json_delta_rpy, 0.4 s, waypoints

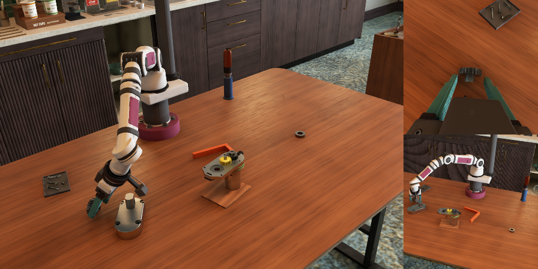R 312 -393 30, -46 -26 -85, -50 87 1, 56. Camera 1208 -676 737, -70 52 -49, 61 79 -5

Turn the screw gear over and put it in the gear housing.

{"arm": {"position": {"x": 1.3, "y": 1.0, "z": -1.9}, "rotation": {"roll": -2.9, "pitch": 5.1, "yaw": -0.3}, "grip": 0.20}}
